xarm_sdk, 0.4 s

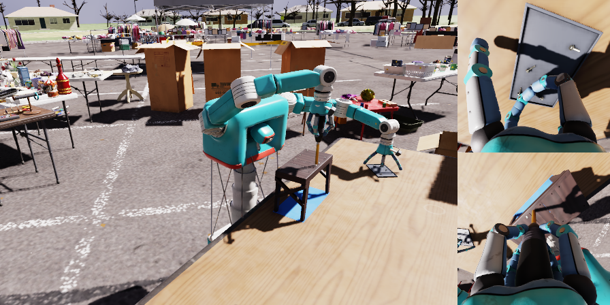R 481 -98 326, 1 -1 -100, -98 -17 0, 28, tips 0 -20 122, 20 0 123, 0 21 122, -20 0 122. L 548 451 18, 0 0 -100, 30 -95 0, 0, tips 0 6 110, 84 0 117, 0 -5 110, -84 0 117. Base. Camera 1070 -1144 722, -67 64 -38, 70 71 -2
right.set_servo_cartesian([481.4, -97.7, 326.0, -179.8, -0.5, -80.1])
right.set_gripper_position(187)
right.move_thumb(0.0, -20.4, 122.3)
right.move_index(20.4, 0.0, 122.7)
right.move_middle(0.0, 20.7, 122.2)
right.move_ring(-20.0, 0.0, 122.1)
left.set_servo_cartesian([548.4, 451.2, 17.8, -180.0, 0.0, 17.3])
left.set_gripper_position(0)
left.move_thumb(0.0, 6.0, 110.3)
left.move_index(84.5, 0.0, 117.4)
left.move_middle(0.0, -5.4, 110.0)
left.move_ring(-84.0, 0.0, 117.4)
base.move(0.0, 0.0, 0.0)

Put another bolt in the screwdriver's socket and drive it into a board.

right.set_servo_cartesian([481.0, -98.1, 324.9, -180.0, -0.7, -80.0])
right.set_gripper_position(84)
right.move_thumb(1.0, 3.5, 108.3)
right.move_index(-11.7, -1.0, 101.6)
right.move_middle(3.0, -11.4, 102.2)
right.move_ring(11.0, -1.0, 103.0)
left.set_servo_cartesian([548.6, 451.2, 17.7, -180.0, 0.0, 17.3])
left.move_thumb(0.0, 4.3, 109.0)
left.move_index(84.4, 0.0, 117.5)
left.move_middle(0.0, -3.3, 108.6)
left.move_ring(-83.9, 0.0, 117.5)
